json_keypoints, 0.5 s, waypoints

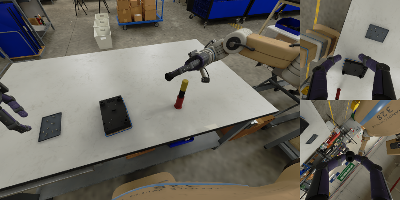R 384 -172 336, -35 94 -5, -63 -20 75, 19, tips 0 -18 146, 0 18 146. L 370 290 277, 0 1 -100, 90 43 0, 44, tips 0 30 146, 0 -30 146. Base. Head -15 50. Camera 97 -21 591, 62 -17 -77, -26 -97 0
{"right": {"points": [426.2, -284.6, 341.9, 396.8, -168.3, 321.6, 372.0, -176.1, 351.0], "thumb": [0.0, -18.2, 145.6], "index": [0.0, 17.6, 146.1]}, "left": {"points": [370.6, 288.9, 397.2, 399.0, 303.7, 277.2, 341.5, 275.9, 277.2], "thumb": [0.0, 30.2, 146.0], "index": [0.0, -30.3, 146.4]}, "base": [0.0, 0.0, 0.000], "head": [-0.261, 0.873]}

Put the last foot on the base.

{"right": {"points": [432.2, -259.4, 346.5, 391.8, -145.9, 340.4, 376.3, -153.1, 358.4], "thumb": [0.0, -9.9, 142.7], "index": [0.0, 5.8, 141.2]}, "left": {"points": [370.7, 289.4, 397.1, 399.1, 304.1, 277.1, 341.5, 276.3, 277.1], "thumb": [0.0, 31.1, 145.9], "index": [0.0, -30.3, 146.2]}, "base": [0.1, 0.0, 0.001], "head": [-0.259, 0.873]}
